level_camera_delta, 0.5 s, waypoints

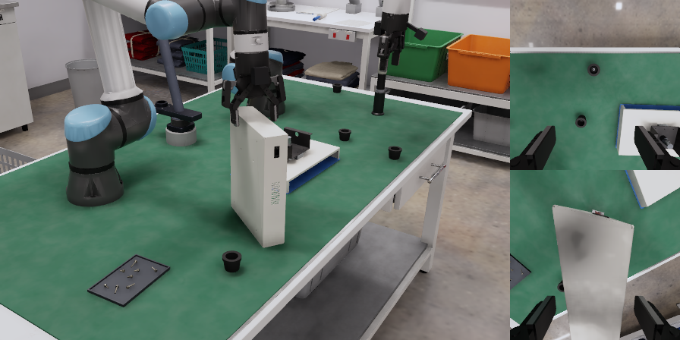R 3 433 1195, 6 99 -15, 93 0 38, 85. L 398 413 1611, -1 100 0, -56 -1 -83, 85. Camera 704, 0 43 90, 100 -1 0

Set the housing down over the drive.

R500501499500500500460 L500500500
